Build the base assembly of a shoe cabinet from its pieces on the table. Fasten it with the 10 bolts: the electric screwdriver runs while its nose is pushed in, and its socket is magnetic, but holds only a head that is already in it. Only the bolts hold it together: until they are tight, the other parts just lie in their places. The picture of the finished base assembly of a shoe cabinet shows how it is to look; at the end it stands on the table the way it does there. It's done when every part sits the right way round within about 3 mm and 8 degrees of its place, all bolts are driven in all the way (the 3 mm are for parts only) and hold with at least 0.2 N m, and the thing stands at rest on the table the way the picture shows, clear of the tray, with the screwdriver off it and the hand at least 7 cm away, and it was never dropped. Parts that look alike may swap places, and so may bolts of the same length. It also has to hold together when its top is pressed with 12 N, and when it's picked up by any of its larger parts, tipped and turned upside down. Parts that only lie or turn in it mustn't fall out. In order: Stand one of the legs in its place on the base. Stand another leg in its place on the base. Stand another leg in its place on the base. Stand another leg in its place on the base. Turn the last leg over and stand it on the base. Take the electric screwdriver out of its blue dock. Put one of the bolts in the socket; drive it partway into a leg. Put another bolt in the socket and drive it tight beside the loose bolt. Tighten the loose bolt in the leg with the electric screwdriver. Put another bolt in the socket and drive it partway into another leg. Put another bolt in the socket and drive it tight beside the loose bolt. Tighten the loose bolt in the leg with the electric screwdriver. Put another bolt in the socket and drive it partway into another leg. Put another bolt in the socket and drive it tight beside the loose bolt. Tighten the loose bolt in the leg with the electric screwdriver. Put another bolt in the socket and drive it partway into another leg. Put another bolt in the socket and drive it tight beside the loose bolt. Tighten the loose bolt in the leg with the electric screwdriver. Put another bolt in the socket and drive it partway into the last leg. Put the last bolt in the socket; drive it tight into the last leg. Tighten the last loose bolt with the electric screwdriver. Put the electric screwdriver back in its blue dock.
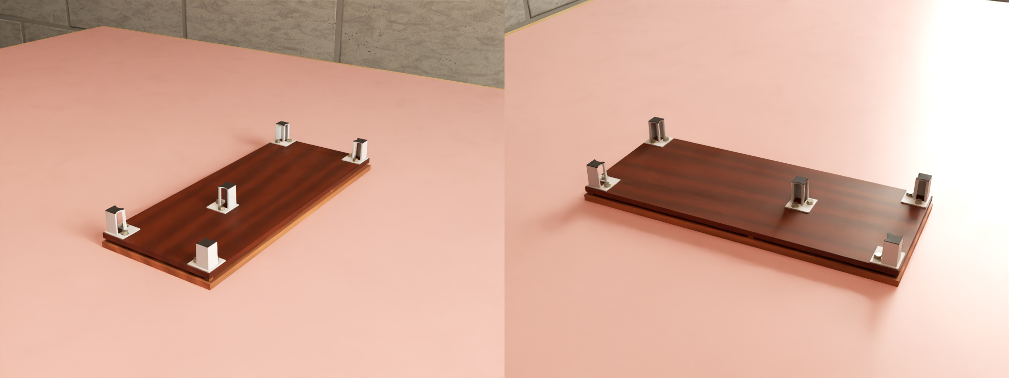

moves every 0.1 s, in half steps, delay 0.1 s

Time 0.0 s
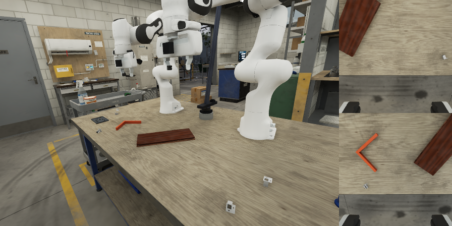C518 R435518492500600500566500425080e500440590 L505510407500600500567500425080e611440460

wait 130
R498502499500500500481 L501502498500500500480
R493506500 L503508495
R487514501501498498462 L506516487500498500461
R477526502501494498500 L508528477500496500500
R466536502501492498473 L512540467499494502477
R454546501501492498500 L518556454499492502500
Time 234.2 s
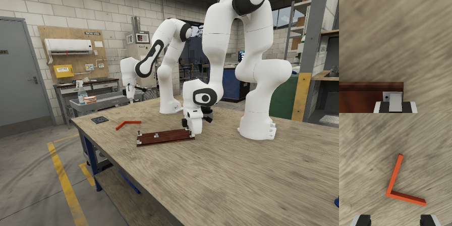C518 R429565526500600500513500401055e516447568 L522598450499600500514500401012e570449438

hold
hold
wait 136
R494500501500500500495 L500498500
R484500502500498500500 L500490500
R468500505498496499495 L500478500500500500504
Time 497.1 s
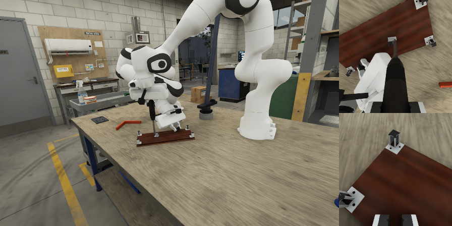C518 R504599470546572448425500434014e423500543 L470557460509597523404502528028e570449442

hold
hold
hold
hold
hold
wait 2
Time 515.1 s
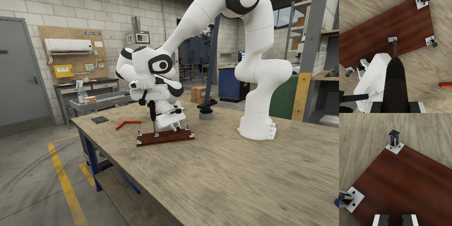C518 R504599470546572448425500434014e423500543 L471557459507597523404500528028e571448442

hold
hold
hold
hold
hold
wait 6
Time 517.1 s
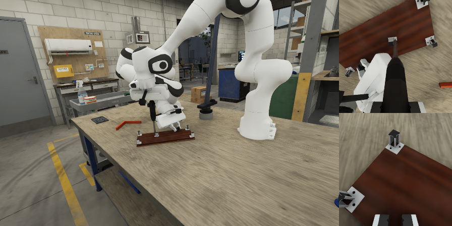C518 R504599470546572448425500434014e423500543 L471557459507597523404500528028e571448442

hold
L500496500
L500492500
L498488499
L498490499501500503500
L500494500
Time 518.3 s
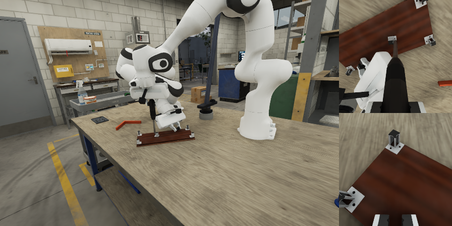C518 R504599470546572448425500434014e423500543 L471556460506597524404500528028e572448443

hold
hold
hold
hold
hold
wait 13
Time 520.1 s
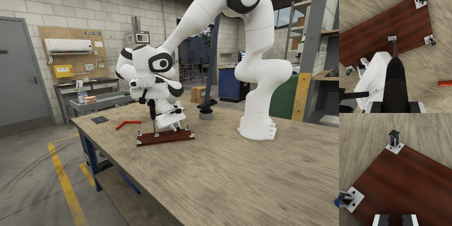C518 R504599470546572448425500434014e423500543 L471556460506597524404500528028e572448443

hold
hold
hold
hold
hold
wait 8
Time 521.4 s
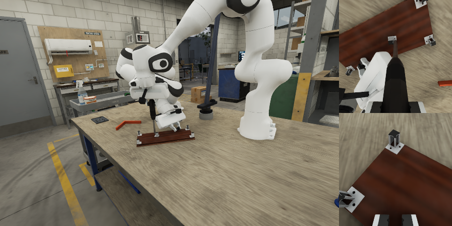C518 R504599470546572448425500434014e423500543 L471556460506597524404500528028e572448443

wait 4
L497502501
L496506502498500496500
L498508503
hold
L499500502
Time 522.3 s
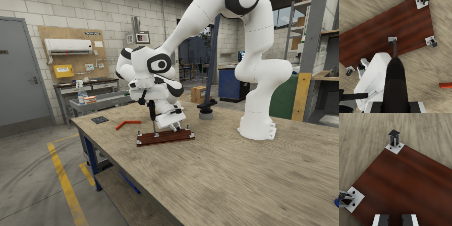C518 R504599470546572448425500434014e423500543 L471557460508597523404502528028e570449442

hold
hold
hold
hold
hold
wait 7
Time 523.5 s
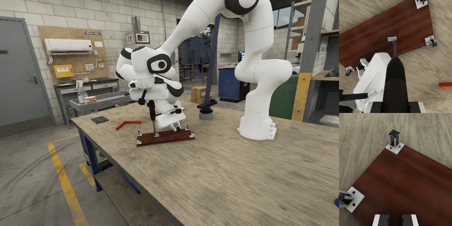C518 R504599470546572448425500434014e423500543 L470557460508597523404501528028e570449442

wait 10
L501500498
L500500496501500498500
hold
hold
hold
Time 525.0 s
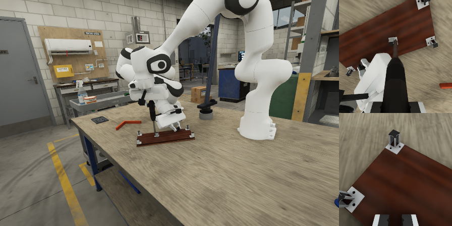C518 R504599470546572448425500434014e423500543 L470557460509597523404502528028e570449442

hold
hold
hold
hold
hold
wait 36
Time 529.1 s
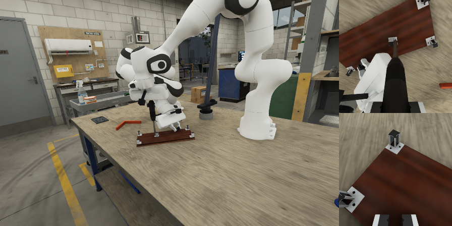C518 R504599470546572448425500434014e423500543 L470557460509597523404502528028e570449442

hold
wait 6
L500496500502500501500
L500490500
L500480500
L501472498499498502500
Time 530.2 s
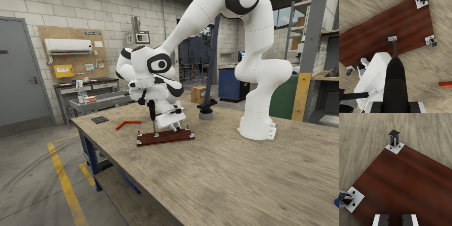C518 R504599470546572448425500434014e423500543 L471556460508597524404501528028e570449442

L509466489501492503500
L521466478502484501500
L535466461500474500500
L546468447500466500500
L556472432499456502500
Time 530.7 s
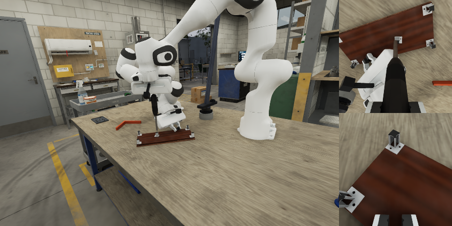C518 R504599470546572448425500434014e423500543 L476548454503597525401500514028e579445446

L564476423500448500500
L570476417498446499500
L573478416499446497500
L572478418498446499500
L573478416498444499500
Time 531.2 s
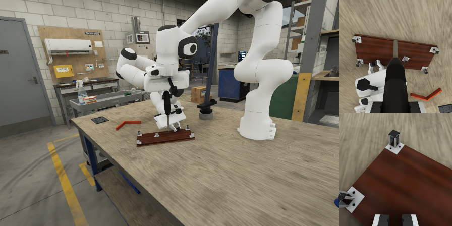C518 R504599470546572448425500434014e423500543 L494542433491597523406499466028e597440457

L572474415498446499500
L571474413501446498500
L573474414501446498500
L577476414498444499500e530510546
L577478414498444499500
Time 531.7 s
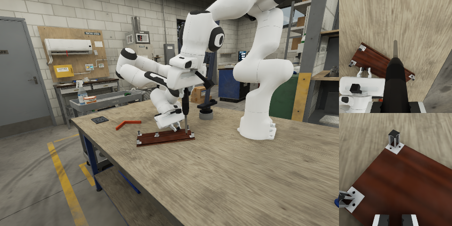C518 R504599470546572448425500434014e423500543 L515535409480597515438500421028e612441470

L575480413498444499500
L573480414499446497500
L573476414499446497500
L575476413499446497500
L574476415498446499500e485504519
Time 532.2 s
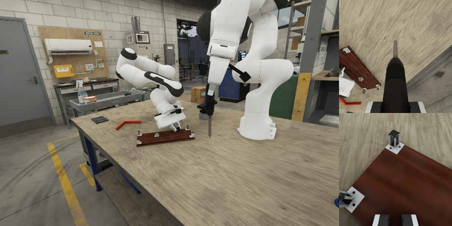C518 R504599470546572448425500434014e423500542 L535530387476597504484500401028e614443477

L566480424498450499500
L555482433498458499500
L542486451499470497500
L529490466499480497500
L515496481498488499500
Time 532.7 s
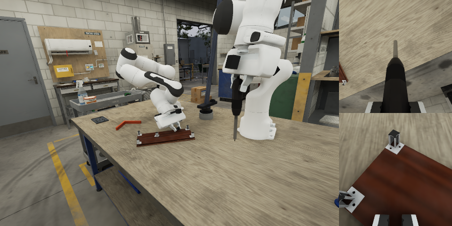C518 R504599470546572448425500434014e423500543 L549526372476597496518500402028e610443478

L505498492
hold
hold
hold
hold
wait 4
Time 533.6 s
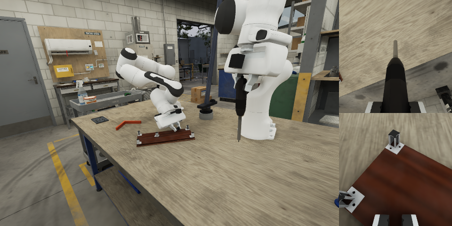C518 R504599470546572448425500434014e423500542 L549526371476597495520499402028e610443477

hold
hold
hold
hold
hold
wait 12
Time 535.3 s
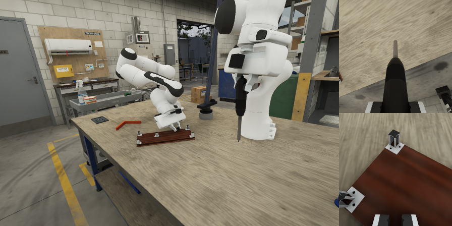C518 R504599470546572448425500434014e423500543 L549526371476597495520499402028e610443477

hold
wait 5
R501502503
R500494504
R503480514e505472508
R506466523e511450512
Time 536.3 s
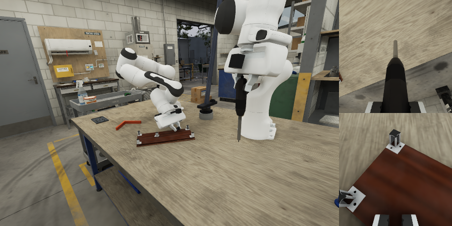C518 R504598471546572448425500434014e423498543 L549526371476597495520499402028e610443477

R502458537502498501500
R493456548505496503500
R475460557507492507500
R460466562510488511500
R435472563513486513500
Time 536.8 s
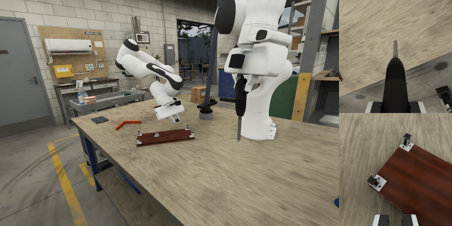C518 R501587483545575452427500431014e427477555 L549526371476597495520500402028e610443477

R417474558516484515500
R405474555519482519500
R405472555520480520500
R408474554519480519500e609418590
R409474548517482518500
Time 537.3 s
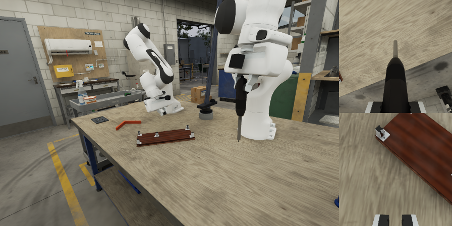C518 R482581496539586468437499422014e444452577 L549526371476597495520500402028e610443477

R410474544516484520500e572466566
R405472543515484521500
R400472545515484521500
R397474548514482523500
R400474552514482523500e529498547
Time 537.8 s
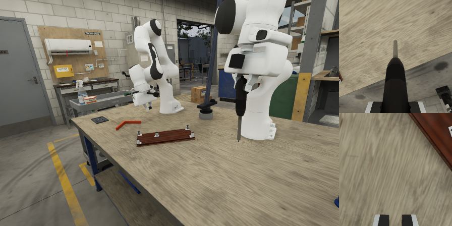C518 R455573509523596487452500412014e465443596 L549526371476597495520500402028e610443477

R404470557513482525500
R411470557511484524500
R426476552509486520500
R442480541506488516500
R458484528506492513500e511504524
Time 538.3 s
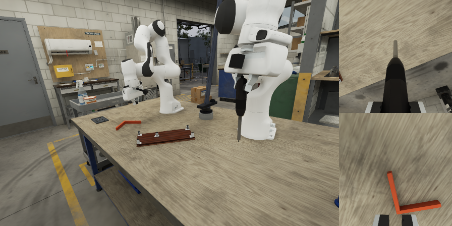C518 R433567523506600498466500406014e471443607 L549526371476597495520500402028e610443477

R473490516503496509500
R488496507
hold
hold
hold
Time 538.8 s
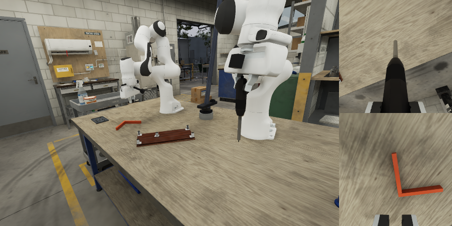C518 R428565526500600500468500405014e472444610 L549526371476597495520499402028e610443477

hold
hold
hold
hold
hold
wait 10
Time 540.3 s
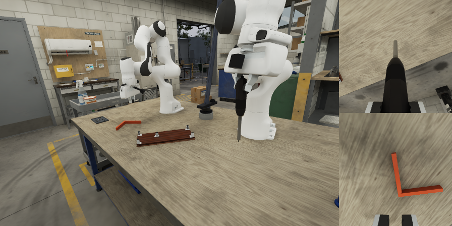C518 R428565526500600500468500405014e472444610 L549526371476597495520499402028e610443477

hold
hold
hold
hold
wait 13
Re506496494
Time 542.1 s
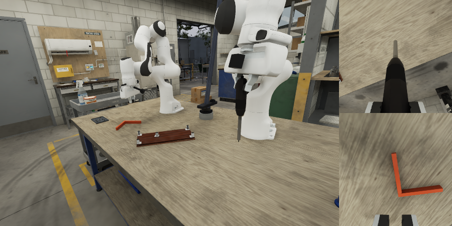C518 R428565526500600500468500405014e472444610 L549526371476597495520499402028e610443477

Re519492481
Re528488471
R500500500e531488467
Re531490470
Re528492471
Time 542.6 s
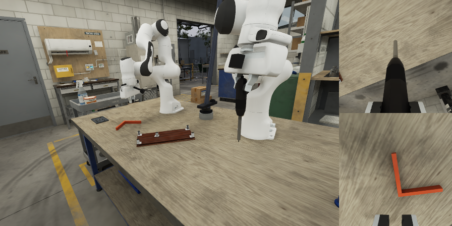C518 R428565526500600500468500405014e477442605 L549526371476597495520499402028e610443477

Re527492472
R500500500e526494474
Re520496480
hold
hold
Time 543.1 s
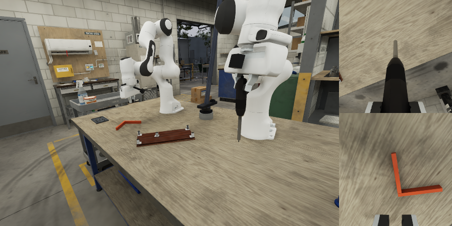C518 R428565526500600500468500405014e484440598 L549526371476597495520499402028e610443477

hold
hold
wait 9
R500500500500500500509
R504502493
R512504482500498500516
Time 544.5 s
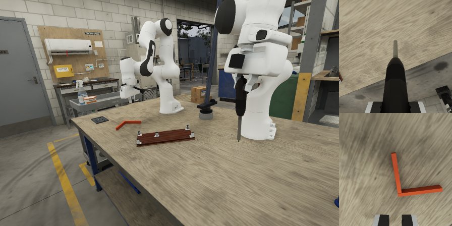C518 R428565526500600500468500405014e484440598 L549526371476597495520499402028e610443477

R523508465
R534510448500496500500
R545512431500494500500
R553512415500494500500
R559514409500494500500
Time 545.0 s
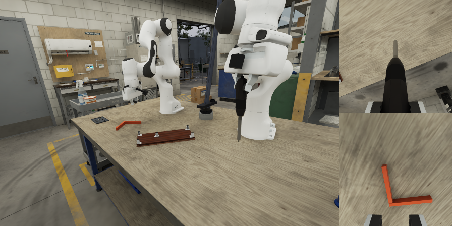C518 R437567513500600500471500404030e481439586 L549526371477597494520499402028e610443478

R564516408498494499500
R564518408498494499500
R564520405498494499500
R564520405497494501500
R563520407499492502500
